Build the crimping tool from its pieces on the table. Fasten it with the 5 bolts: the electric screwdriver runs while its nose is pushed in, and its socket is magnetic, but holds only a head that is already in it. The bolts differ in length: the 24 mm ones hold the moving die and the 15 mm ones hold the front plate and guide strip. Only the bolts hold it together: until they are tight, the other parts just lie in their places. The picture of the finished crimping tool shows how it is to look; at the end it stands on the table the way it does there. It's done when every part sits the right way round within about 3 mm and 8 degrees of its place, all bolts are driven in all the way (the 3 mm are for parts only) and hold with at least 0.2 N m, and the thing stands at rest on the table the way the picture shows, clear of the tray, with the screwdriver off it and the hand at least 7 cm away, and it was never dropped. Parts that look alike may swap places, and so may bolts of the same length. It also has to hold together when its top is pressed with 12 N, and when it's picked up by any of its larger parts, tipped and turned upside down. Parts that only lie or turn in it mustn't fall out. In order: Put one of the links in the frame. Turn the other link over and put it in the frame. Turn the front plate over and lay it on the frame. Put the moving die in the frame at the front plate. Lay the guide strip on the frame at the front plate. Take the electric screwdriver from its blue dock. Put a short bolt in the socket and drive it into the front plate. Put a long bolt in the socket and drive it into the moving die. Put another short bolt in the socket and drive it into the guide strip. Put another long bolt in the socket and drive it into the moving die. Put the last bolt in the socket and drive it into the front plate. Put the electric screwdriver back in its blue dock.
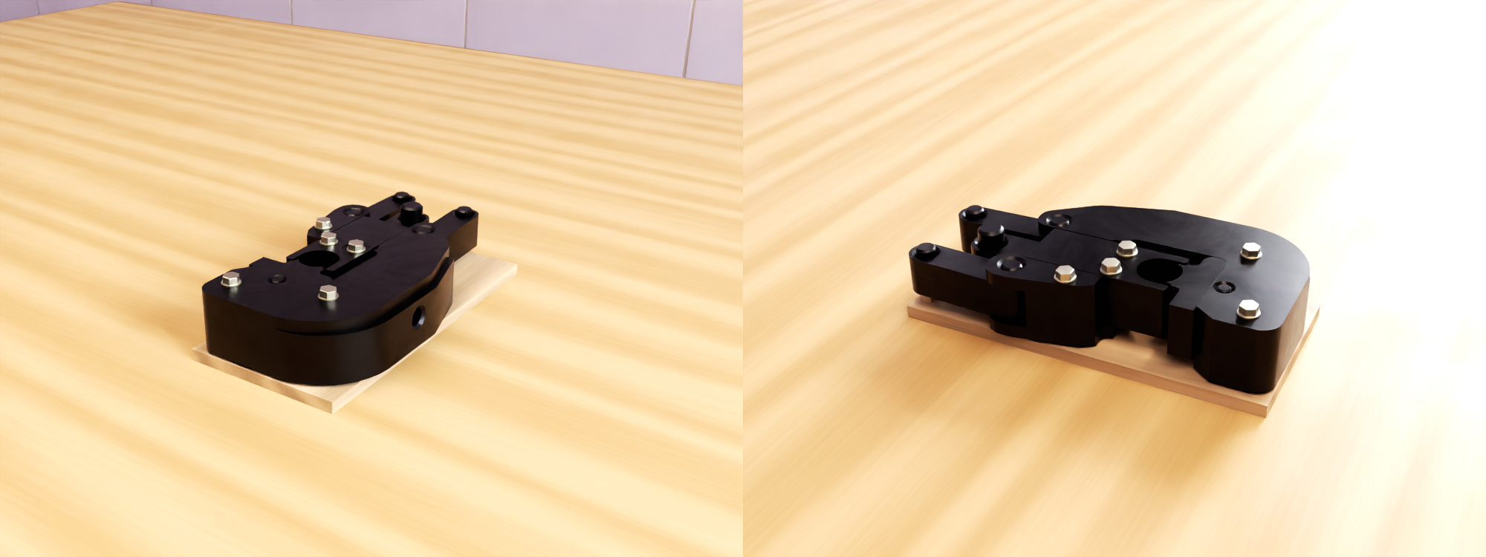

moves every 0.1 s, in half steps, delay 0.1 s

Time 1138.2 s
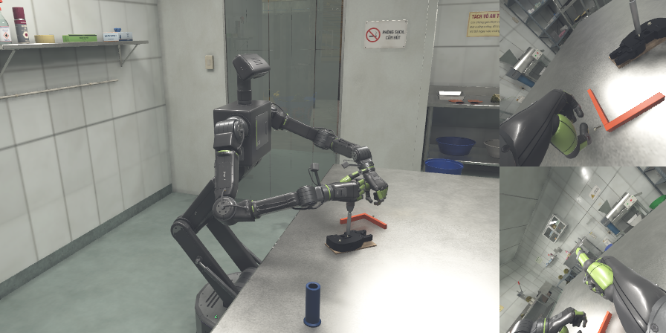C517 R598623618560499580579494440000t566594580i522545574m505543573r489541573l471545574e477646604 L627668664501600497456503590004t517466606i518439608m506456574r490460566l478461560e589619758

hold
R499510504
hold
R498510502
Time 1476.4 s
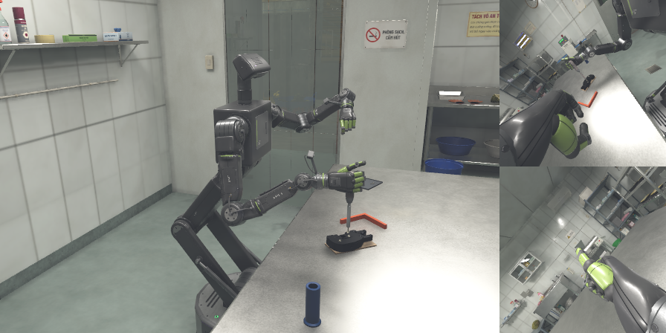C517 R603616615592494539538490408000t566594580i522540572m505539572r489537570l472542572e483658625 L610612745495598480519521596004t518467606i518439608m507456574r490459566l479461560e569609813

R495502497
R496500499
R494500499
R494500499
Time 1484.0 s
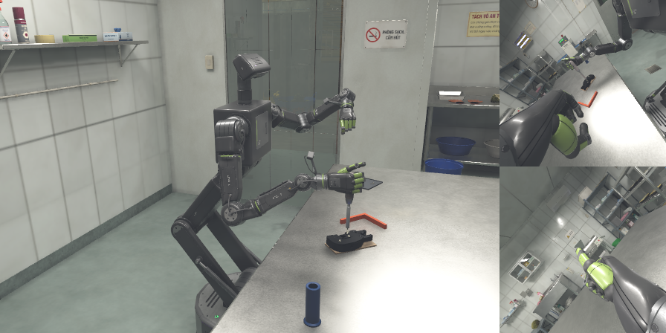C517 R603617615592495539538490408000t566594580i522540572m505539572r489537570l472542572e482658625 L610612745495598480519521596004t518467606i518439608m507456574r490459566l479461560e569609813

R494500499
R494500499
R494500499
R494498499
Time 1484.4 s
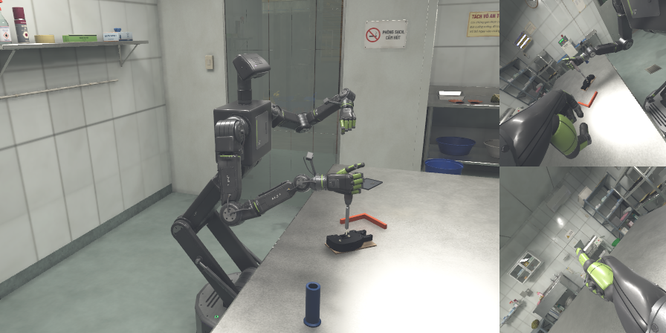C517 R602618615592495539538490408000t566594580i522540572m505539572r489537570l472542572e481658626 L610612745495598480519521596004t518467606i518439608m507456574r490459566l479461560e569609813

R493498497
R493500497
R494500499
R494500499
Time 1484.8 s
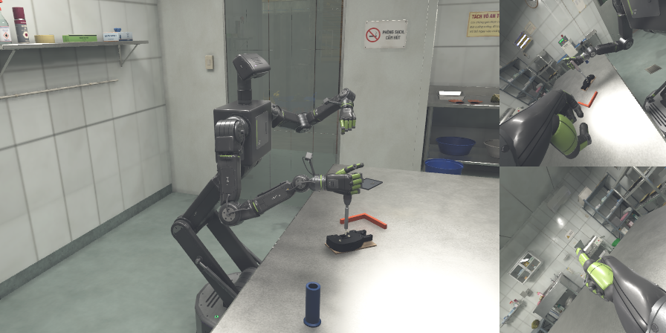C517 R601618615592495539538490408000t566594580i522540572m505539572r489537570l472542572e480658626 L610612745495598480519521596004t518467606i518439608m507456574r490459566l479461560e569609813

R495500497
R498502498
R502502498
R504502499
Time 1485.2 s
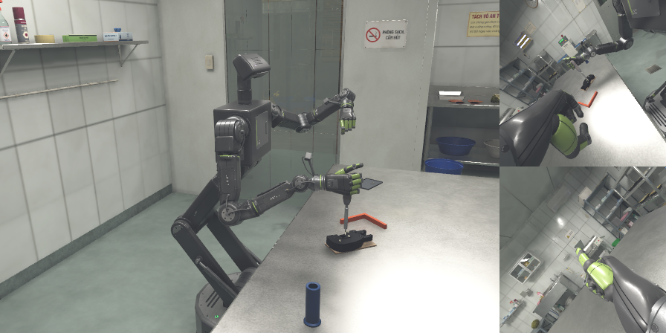C517 R601618615592495539538490408000t566594580i522540572m505539572r489537570l472542572e480658625 L610612745495598480519521596004t518467606i518439608m507456574r490459566l479461560e569609813

R504502499
hold
hold
hold
hold
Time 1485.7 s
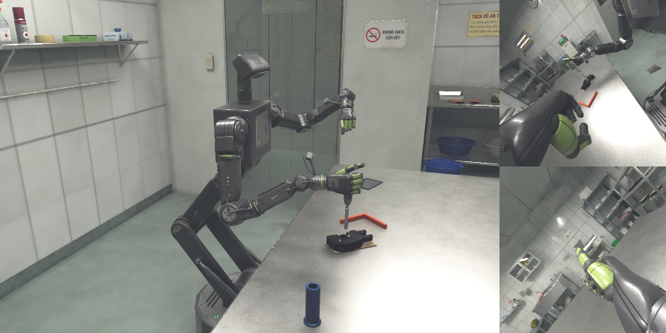C517 R602618615592496539538490408000t566594580i522540572m505539572r489537570l472542572e481658625 L610612745495598480519521596004t518467606i518439608m507456574r490459566l479461560e569609813

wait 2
R500498498
R500494498
R500490500500500498500
R500486500
R500486500
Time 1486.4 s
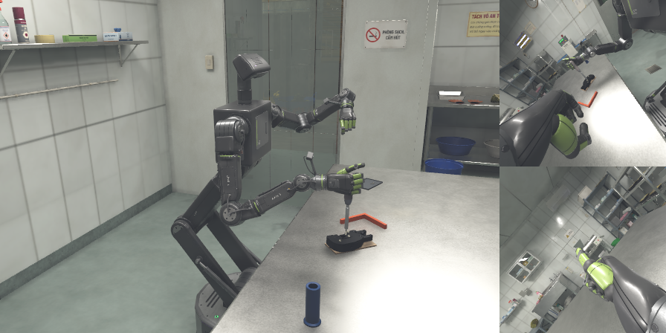C517 R602617615592495539538490408000t566594580i522540572m505539572r489537570l472542572e482658625 L610612745495598480519521596004t518467606i518439608m507456574r490459566l479461560e569609813

R500490500
R500494500
hold
hold
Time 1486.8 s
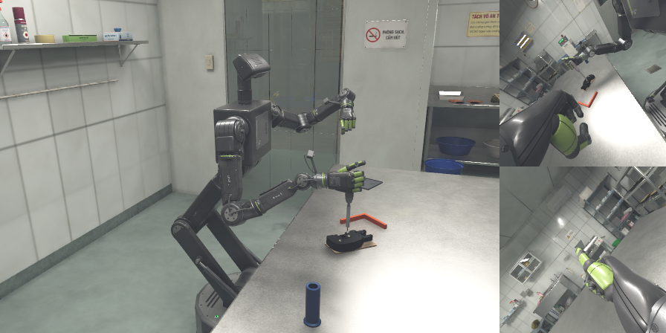C517 R603616615592495539538490408000t566594580i522540572m505539572r489537570l472542572e483658625 L610612745495598480519521596004t518467606i518439608m507456574r490459566l479461560e569609813

hold
hold
hold
hold
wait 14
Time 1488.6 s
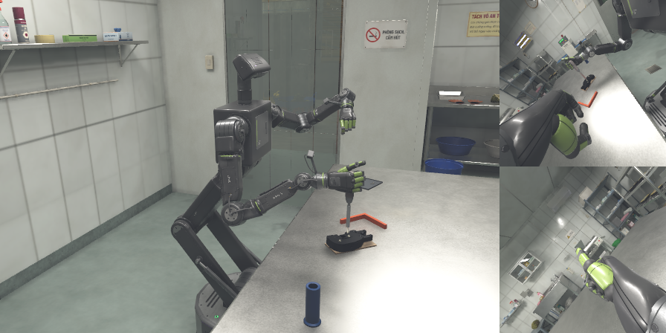C517 R603616615592495539538490408000t566594580i522540572m505539572r489537570l472542572e483658625 L610612745495598480519521596004t518467606i518439608m507456574r490459566l479461560e569609813

hold
hold
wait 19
R498498500
R498502500
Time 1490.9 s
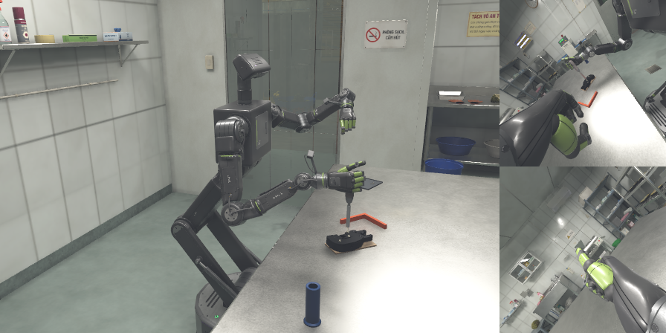C517 R603616615592495539538490408000t566594580i522540572m505539572r489537570l472542572e483658625 L610612745495598480519521596004t518467606i518439608m507456574r490459566l479461560e569609813

R498504498e497498495
R496504499
R496502499
R494500499
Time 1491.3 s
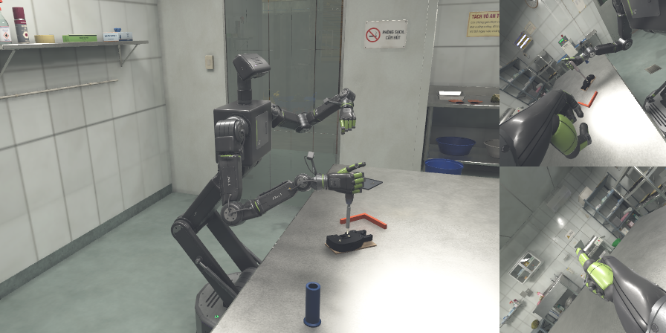C517 R603617615592495539538490408000t566595580i522540572m505539572r489537570l472542572e482658625 L610612745495598480519521596004t518467606i518439608m507456574r490459566l479461560e569609813

R494500499
R494500499
R493498497
R493498497
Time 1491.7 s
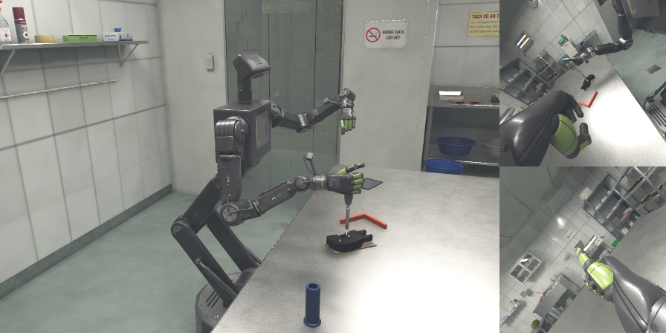C517 R602618615592495539538490408000t566595580i522540572m505539572r489537570l472542572e481658625 L610612745495598480519521596004t518467606i518439608m507456574r490459566l479461560e569609813

R493500497
R494500499
R494500499
R493500497
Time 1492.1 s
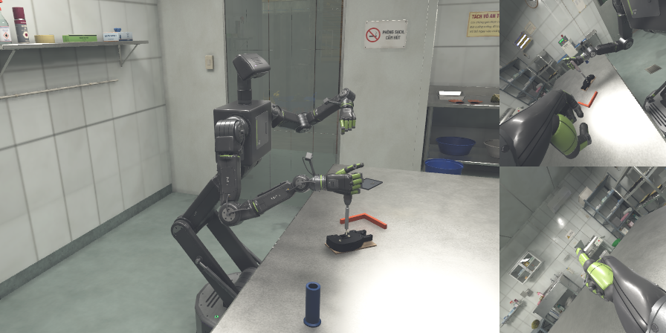C517 R601618615592495539538490408000t566594580i522540572m505539572r489537570l472542572e480658625 L610612745495598480519521596004t518467606i518439608m507456574r490459566l479461560e569609813

R493500497
R498502498
R502502500
R504502499
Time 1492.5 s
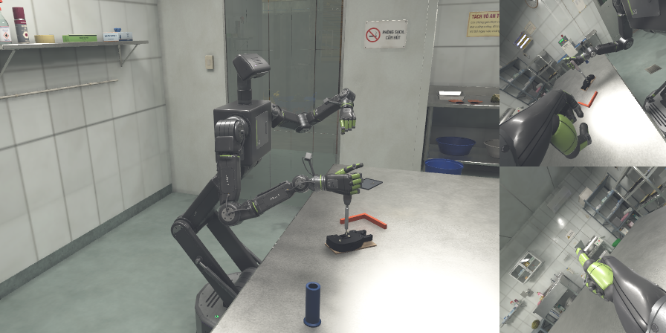C517 R601618615592495539538490408000t566594580i522540572m505539572r489537570l472542572e480658625 L610612745495598480519521596004t518467606i518439608m507456574r490459566l479461560e569609813

R504502499
hold
hold
R498502498
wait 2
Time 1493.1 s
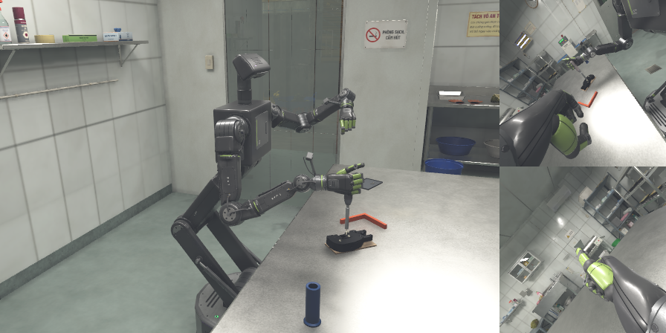C517 R602618615592495539538490408000t566594580i522540572m505539572r489537570l472542572e481658625 L610612745495598480519521596004t518467606i518439608m507456574r490459566l479461560e569609813

hold
R497498497
R497494497
R500492498 L498496498
R502488500
R502486500
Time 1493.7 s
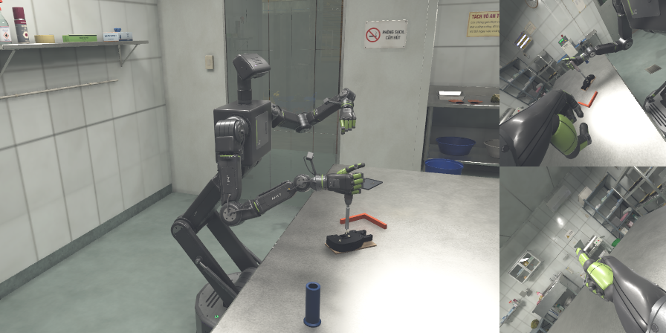C517 R603617615592495539538490408000t566595580i522540572m505539572r489537570l472542572e482658625 L610612745495598480519521596004t518467606i518439608m507456574r490459566l479461560e569609813

R500488500
hold
hold
hold
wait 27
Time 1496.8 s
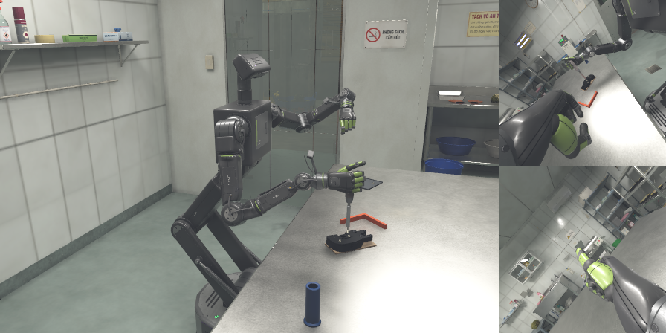C517 R603616615592495539538490408000t566595580i522540572m505539572r489537570l472542572e483658625 L610612745495598480519521596004t518467606i518439608m507456574r490459566l479461560e569609813

hold
hold
hold
hold
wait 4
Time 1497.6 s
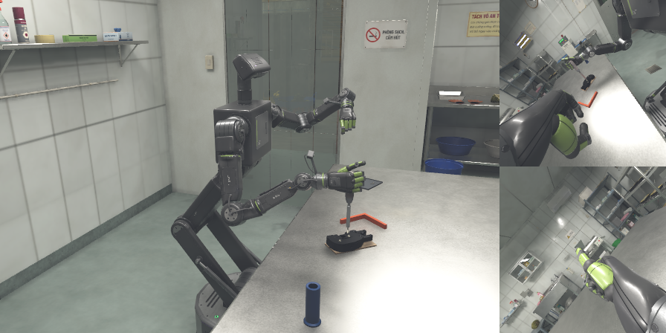C517 R603616615592495539538490408000t566595580i522540572m505539572r489537570l472542572e483658625 L610612745495598480519521596004t518467606i518439608m507456574r490459566l479461560e569609813

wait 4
R498498498
R498500498
R498504498
hold
R496502501
R494500499
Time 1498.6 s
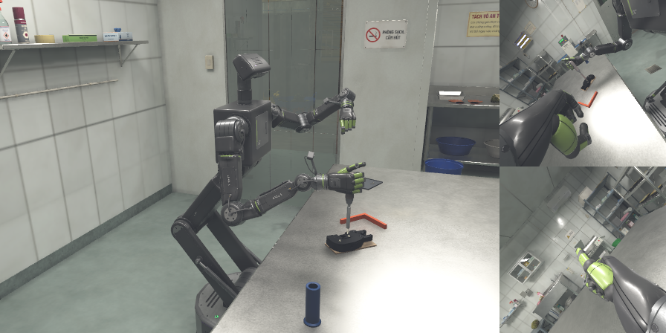C517 R603617615592495539538490408000t566595580i522540572m505539572r489537570l472542572e482658625 L610612745495598480519521596004t518467606i518439608m507456574r490459566l479461560e569609813

R494500499
R494498499
R494498499
R494498499
